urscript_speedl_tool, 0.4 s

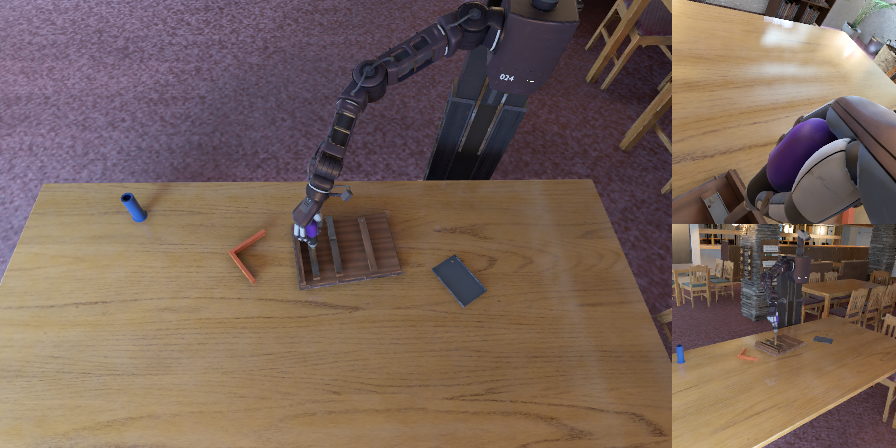R -48 983 570, 14 97 -18, -77 0 -64, 23, tips 12 21 104, 19 56 105, 5 57 104, -9 36 47, -18 35 42. Base. Camera 1180, 1 85 52, 100 -2 0

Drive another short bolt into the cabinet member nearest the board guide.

speedl(in_tool([-0.005, -0.001, 0.013, 0.00, 0.00, 0.00]), a=5)
rq_move(230)
set_thumb([0.000, 0.000, 0.000])
set_index([0.000, 0.000, 0.000])
set_middle([0.000, 0.000, 0.000])
set_ring([0.000, 0.000, 0.000])
set_little([0.000, 0.000, 0.000])
set_base([0.000, 0.000, 0.000])
